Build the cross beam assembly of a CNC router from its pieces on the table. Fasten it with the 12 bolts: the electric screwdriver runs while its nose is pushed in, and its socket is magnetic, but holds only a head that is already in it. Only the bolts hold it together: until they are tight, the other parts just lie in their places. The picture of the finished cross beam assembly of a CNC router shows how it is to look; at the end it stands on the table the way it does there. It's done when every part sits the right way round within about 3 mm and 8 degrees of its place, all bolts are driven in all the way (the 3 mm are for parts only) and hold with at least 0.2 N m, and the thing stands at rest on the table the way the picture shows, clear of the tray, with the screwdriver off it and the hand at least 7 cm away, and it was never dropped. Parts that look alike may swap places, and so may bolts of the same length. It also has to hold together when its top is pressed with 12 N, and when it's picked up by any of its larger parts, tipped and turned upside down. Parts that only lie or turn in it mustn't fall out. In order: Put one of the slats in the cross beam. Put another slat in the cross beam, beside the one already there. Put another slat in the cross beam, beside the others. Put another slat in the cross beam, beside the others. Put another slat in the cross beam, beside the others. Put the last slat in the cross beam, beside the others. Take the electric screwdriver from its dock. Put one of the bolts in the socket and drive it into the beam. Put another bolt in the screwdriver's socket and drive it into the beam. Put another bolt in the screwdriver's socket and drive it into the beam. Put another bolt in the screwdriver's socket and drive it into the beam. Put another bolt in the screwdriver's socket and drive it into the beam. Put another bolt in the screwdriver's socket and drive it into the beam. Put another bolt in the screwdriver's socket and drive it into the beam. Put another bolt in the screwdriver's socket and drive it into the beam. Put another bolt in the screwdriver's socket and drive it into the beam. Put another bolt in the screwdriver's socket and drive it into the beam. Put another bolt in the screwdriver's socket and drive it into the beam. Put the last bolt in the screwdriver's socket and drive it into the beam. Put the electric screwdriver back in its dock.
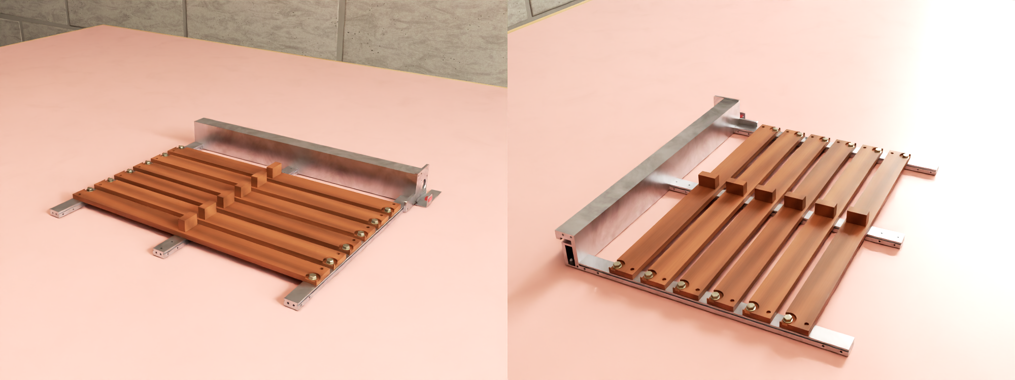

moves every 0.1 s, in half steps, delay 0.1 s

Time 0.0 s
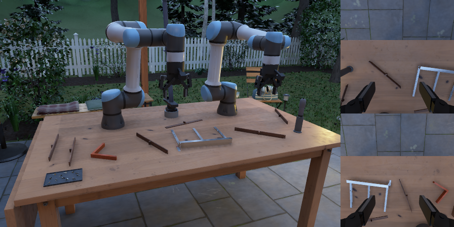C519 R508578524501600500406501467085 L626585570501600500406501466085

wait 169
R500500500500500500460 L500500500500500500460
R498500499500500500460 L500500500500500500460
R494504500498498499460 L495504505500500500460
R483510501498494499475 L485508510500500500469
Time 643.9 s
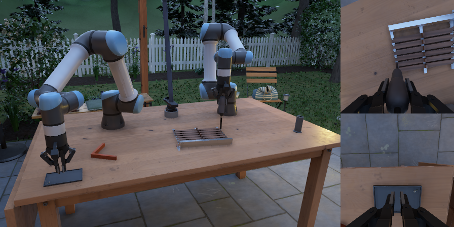C519 R395638471501600500405501468011 L578608610501600497400501500034

hold
L500502500
L498502499
L500502500
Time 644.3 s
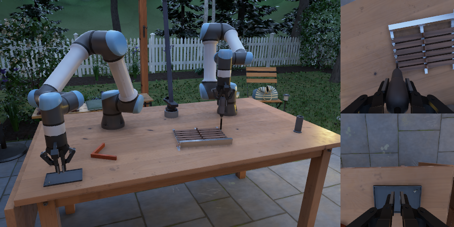C519 R395638471501600500405501468011 L578610610501600497400501500034

hold
L502500501
L500502500
L500502500
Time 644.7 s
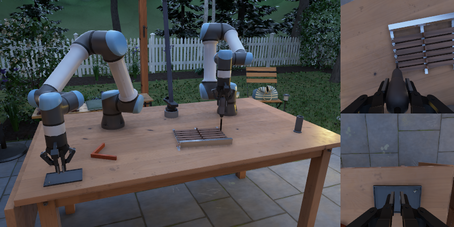C519 R395638471501600500405501468011 L578610610501600497400501500034

hold
L500500500
L500502500
L500502500
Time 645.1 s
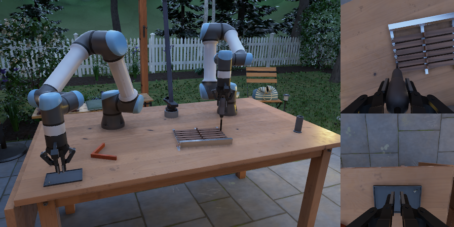C519 R395638471501600500405501468011 L578611610501600497400501500034

L500498500
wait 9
L499500502
hold
L498500501
L496500501
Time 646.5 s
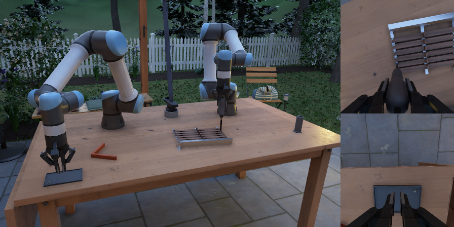C519 R395638471501600500405501468011 L578611610501600497400501500034

L496500499
L499500496
L501500496
L502500499
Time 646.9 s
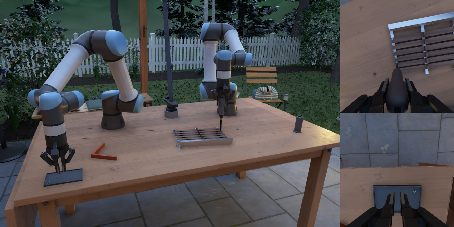C519 R395638471501600500405501468011 L578611609502600498400502500034

L504500501
L501500502
L501500504
L499500504
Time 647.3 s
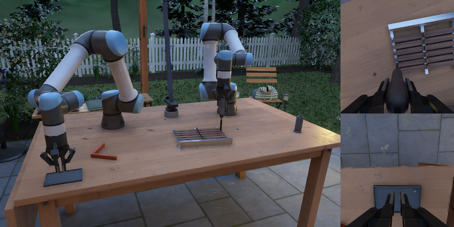C519 R395638471501600500405501468011 L578611610501600497400501500034

L498500501
L498500499
L499500498
hold
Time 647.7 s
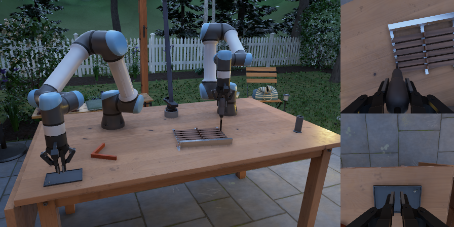C519 R395638471501600500405501468011 L578611610501600497400501500034

L500500500
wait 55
L500502500
L500504500
L500506500
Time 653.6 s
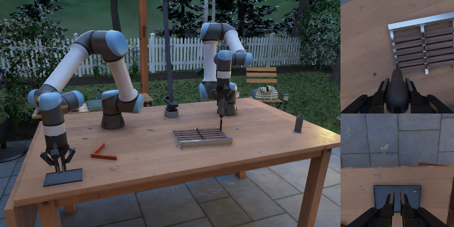C519 R395638471501600500405501468011 L578611610501600497400501500034

L500508500
hold
L500508500
hold
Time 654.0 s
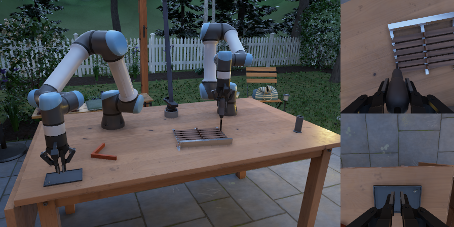C519 R395638471501600500405501468011 L578612610501600497400501500034

hold
L498508499
hold
hold
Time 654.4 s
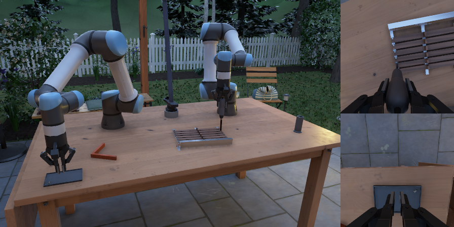C519 R395638471501600500405501468011 L578612609502600497400502500034

L500508500
hold
hold
L499508502
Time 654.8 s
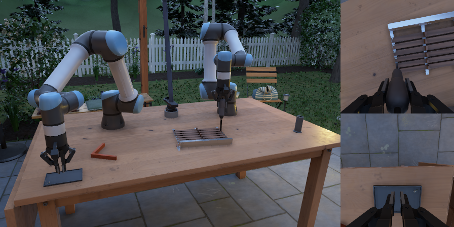C519 R395638471501600500405501468011 L578612609502600498400502500034

hold
hold
L500508500
hold
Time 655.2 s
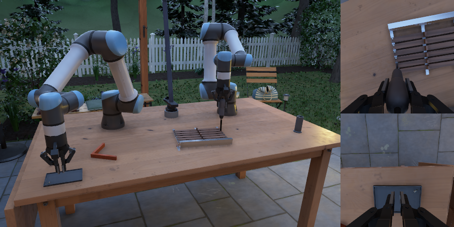C519 R395638471501600500405501468011 L578612610502600497400502500034

hold
hold
L499508502
hold
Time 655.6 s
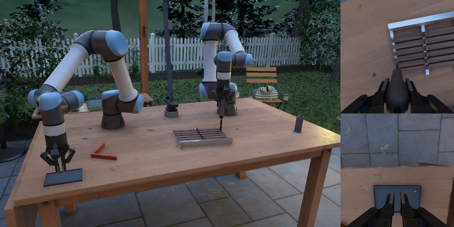C519 R395638471501600500405501468011 L578613610501600497400501500034

hold
L498508499
hold
hold
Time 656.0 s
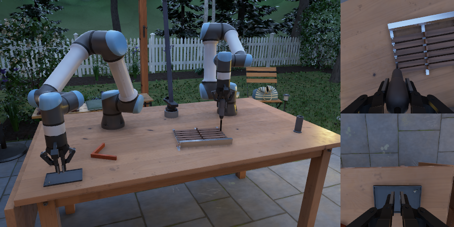C519 R395638471501600500405501468011 L578613609502600497400502500034

L499508502
hold
hold
hold
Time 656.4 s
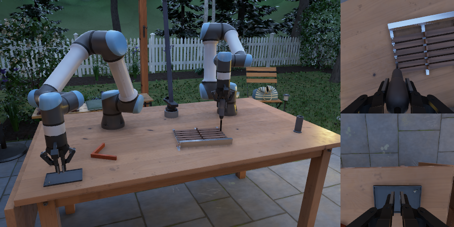C519 R395638471501600500405501468011 L578613610502600497400502500034

hold
hold
hold
hold
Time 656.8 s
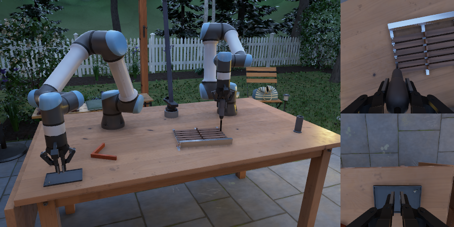C519 R395638471501600500405501468011 L578613610502600497400502500034

hold
hold
hold
L500506500499500502500
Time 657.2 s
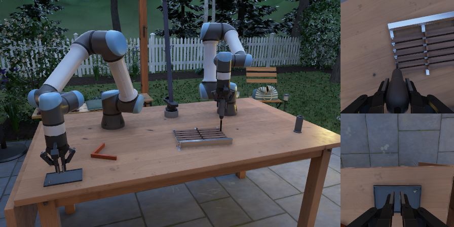C519 R395638471501600500405501468011 L578613610502600497400502500034

hold
hold
hold
L498500501
L498494501
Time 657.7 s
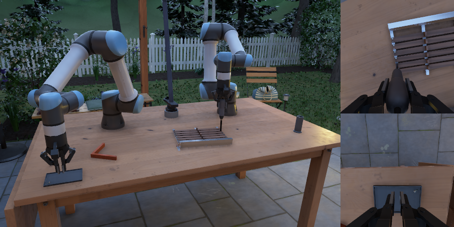C519 R395638471501600500405501468011 L578613610501600497400501500034

L494496500499500498500
L487498501500500494500
L482498499499500487500
L477500500500500485500
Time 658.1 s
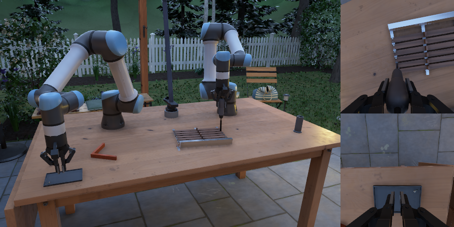C519 R395638471501600500405501468011 L577612610505600497400505500034

L473500499499500483500
L469502499499500481500
L469502499500500479500
L471504500499502481500
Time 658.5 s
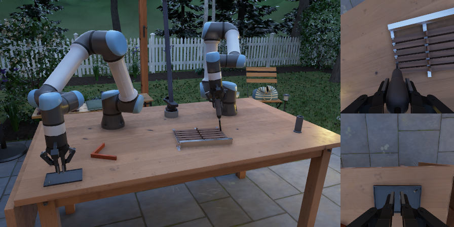C519 R395638471501600500405501468011 L571613610519598497402519500034

L475504501499502483500
L477502500498500485500
L484498499499500489500
L488494499500500494500
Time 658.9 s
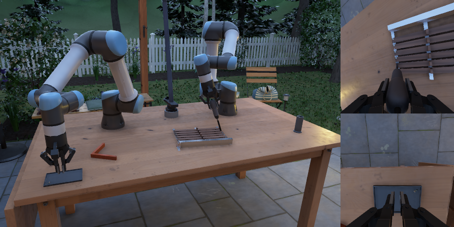C519 R395638471501600500405501468011 L565614610533594496406533500034

L494492500
L498494501501500498500
L498496499
L498498499501500498500
